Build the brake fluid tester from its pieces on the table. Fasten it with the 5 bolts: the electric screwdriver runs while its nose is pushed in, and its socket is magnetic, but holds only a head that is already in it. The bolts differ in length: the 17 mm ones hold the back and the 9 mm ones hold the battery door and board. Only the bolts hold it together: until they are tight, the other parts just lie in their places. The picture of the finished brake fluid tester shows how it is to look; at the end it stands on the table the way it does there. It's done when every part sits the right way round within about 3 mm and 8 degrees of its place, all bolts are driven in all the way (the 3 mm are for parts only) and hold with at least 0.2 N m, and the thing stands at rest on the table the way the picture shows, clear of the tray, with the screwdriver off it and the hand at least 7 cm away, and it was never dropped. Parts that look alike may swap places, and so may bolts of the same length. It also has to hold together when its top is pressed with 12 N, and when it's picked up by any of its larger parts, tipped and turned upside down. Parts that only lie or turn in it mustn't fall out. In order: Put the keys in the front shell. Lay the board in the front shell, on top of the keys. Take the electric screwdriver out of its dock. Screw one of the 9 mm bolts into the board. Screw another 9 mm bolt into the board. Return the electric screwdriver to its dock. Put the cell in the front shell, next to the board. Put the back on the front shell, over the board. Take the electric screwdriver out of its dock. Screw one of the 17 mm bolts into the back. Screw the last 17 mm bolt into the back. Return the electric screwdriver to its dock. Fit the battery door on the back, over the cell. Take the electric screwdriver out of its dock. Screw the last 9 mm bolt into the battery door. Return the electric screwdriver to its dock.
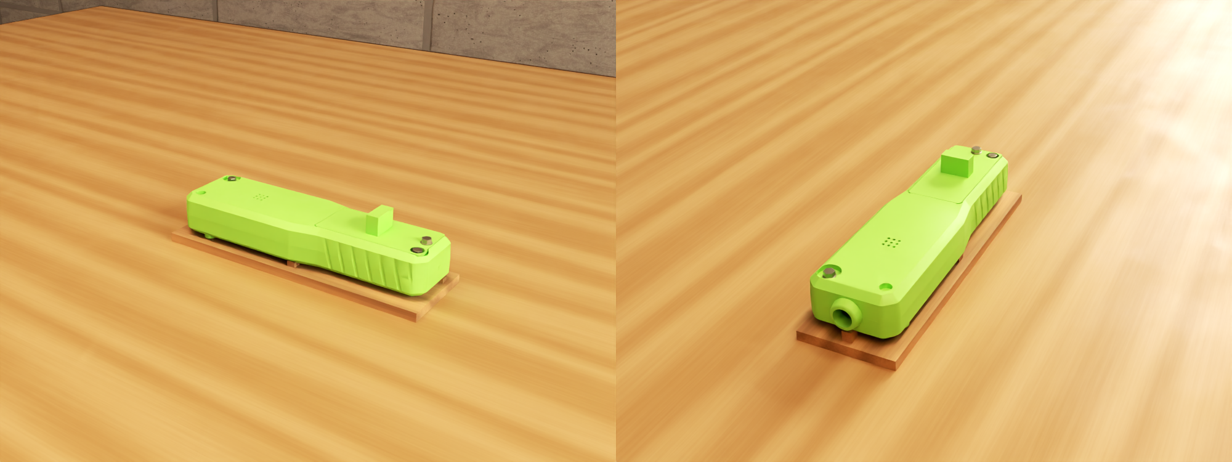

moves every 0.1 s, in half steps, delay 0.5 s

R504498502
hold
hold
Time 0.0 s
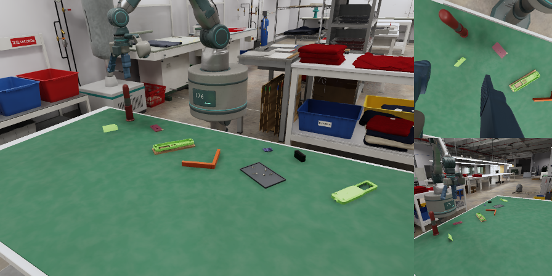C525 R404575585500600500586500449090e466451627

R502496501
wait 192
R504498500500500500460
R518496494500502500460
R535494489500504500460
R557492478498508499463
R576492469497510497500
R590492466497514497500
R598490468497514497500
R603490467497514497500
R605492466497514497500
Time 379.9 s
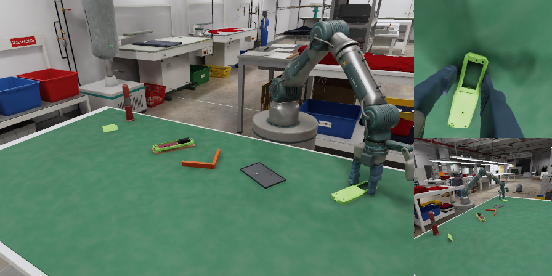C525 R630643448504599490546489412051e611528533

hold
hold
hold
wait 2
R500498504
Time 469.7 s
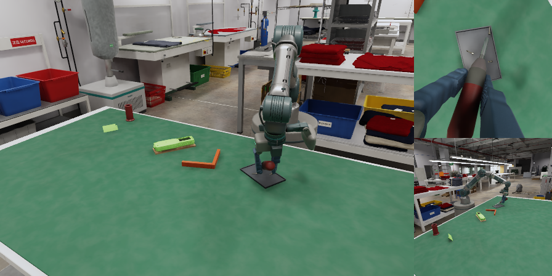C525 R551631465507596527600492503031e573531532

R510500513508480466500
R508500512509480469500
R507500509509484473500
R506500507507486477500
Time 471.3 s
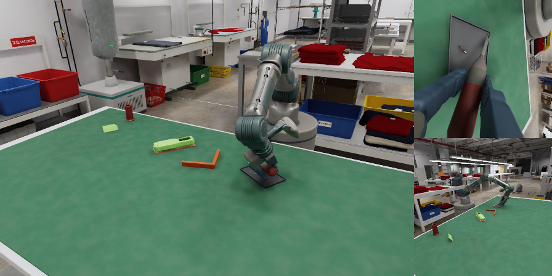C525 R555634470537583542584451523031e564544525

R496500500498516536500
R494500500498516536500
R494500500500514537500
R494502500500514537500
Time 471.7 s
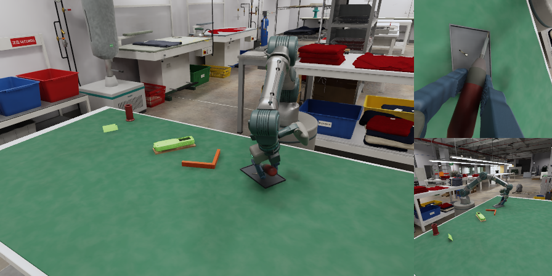C525 R554635470519590539596474514031e569538527

R493502501498514536500
R491500501498514536500
R491498501500514537500
R491500501500516537500
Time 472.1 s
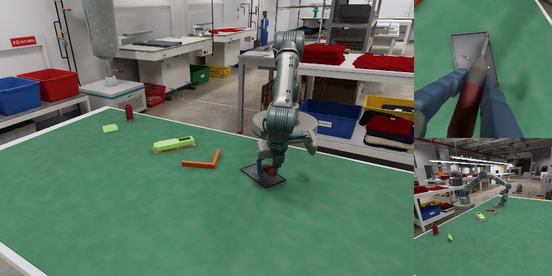C525 R553636469500593538600499503031e575535528

R493498501500516537500
R495496502499512528500
R497492503
R497488501499500502500
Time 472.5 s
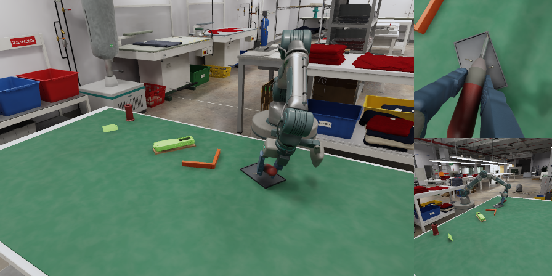C525 R551637469480590538597525492031e580534527

R500486494499498497500
R504488491497494492500
R507488494495490485500
R507484499492488477500
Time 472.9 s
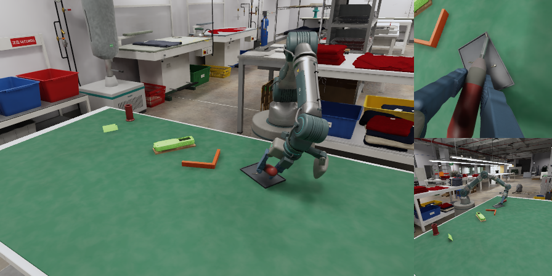C525 R550637469466585540589543485031e584536525

R510484498491486470500
R508484497492486468500
R507484499494484469500
R507484499493486471500
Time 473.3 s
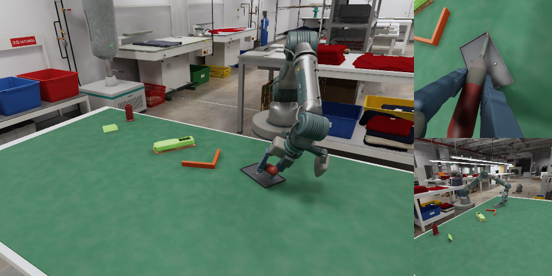C525 R551635467469588537592537488031e584534526

R506486500495486472500
R504488500497490477500
R502490501497492481500
R502492501497494486500
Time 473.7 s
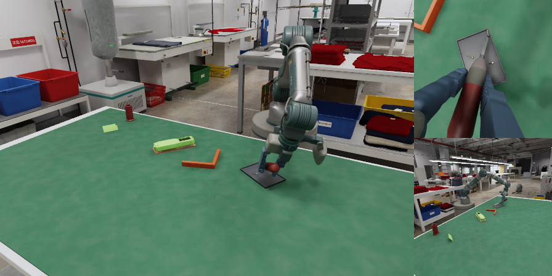C525 R553633466485594530599517496031e580530531

R501492503499496491500
R502494501500498496500
hold
hold
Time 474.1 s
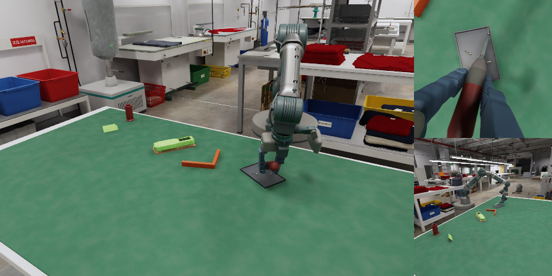C525 R554631466500596527600499504031e576529532

R498496504
hold
hold
hold
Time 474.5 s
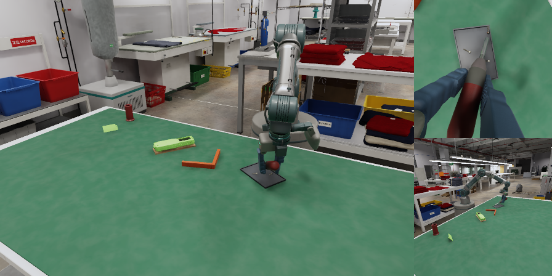C525 R554631465503596526600495506031e575530533

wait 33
R499492502
R499478502
R500464504498498499500
R504456506489490500500
R507458509478484500500
R510464513472478499500
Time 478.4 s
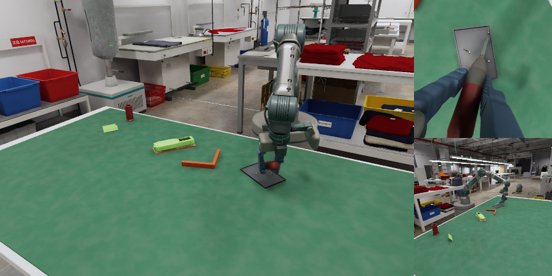C525 R554631466503596526600495506031e575530533

R506470516469478496500
R504476517470476494500
R501476518468476493500
R500476522468476493500
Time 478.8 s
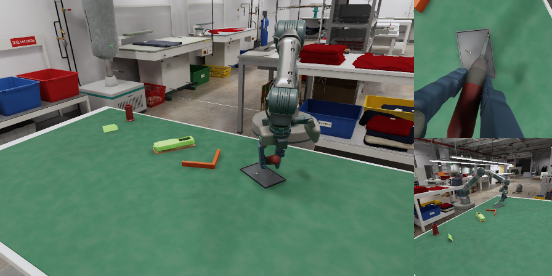C525 R555624466502598519599495512031e577523538

R497476523469476491500
R496478524472476490500
R494478526472476488500
R491480527473476486500
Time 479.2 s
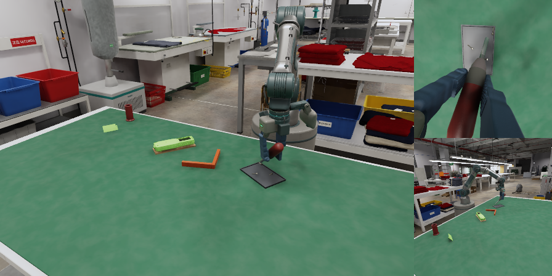C525 R556620469505600498595496530031e579513552

R488482528473476486500
R488484528474476485500
R488484528474474485500
R485484526475474483500
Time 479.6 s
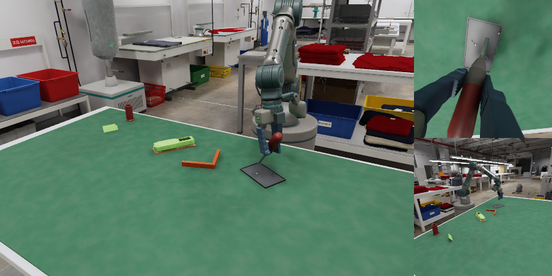C525 R555616474513597479588498547031e578507564

R481488525475474481500
R479490524478476480500
R478492521480478481500
R481492520483482484500
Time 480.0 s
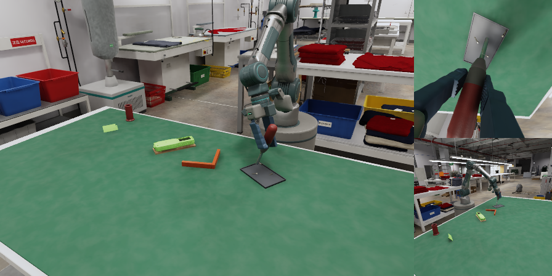C525 R553613479529589465579499562031e575505571

R485494515488484488500
R491496511492490492500
R493498506495494496500
R496498505497498497500
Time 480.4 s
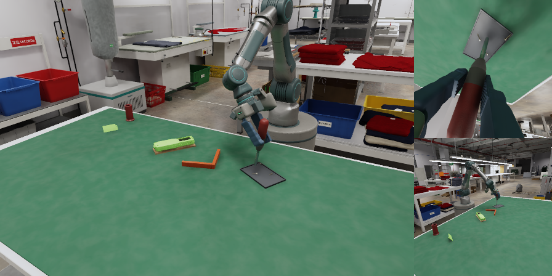C525 R549612483547578458567500574031e568507571

hold
hold
hold
hold
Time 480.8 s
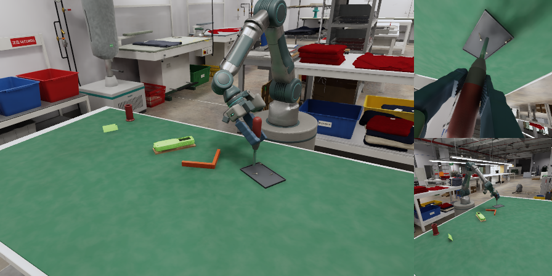C525 R546612486555571457561501579031e562509569

R502496501
hold
hold
hold
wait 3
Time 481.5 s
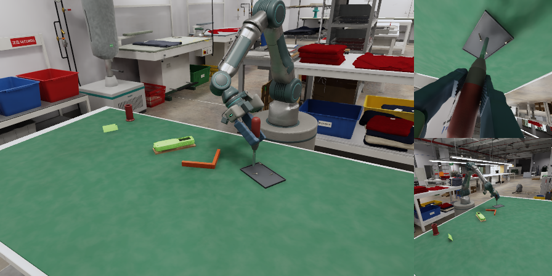C525 R546612486556571457561501579031e562509569

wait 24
R503496499
R504498495
R504500491
R505502489
R505500489
R505500489
R504500491
R502500490499498502500
R504500491
